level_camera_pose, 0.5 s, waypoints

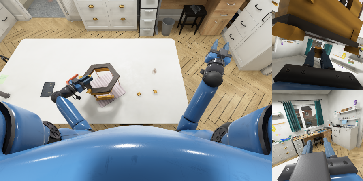R 439 407 464, 42 -9 90, 91 0 -42, 40. L -332 661 422, 57 26 78, -82 10 57, 24. Base. Head 0 64. Camera 901, 0 90 44, 100 0 0
R610602366542491590591500458040 L417665356557526578418510557024 B500500500 E500500

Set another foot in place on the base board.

L430666373557574536426527562000 E501500
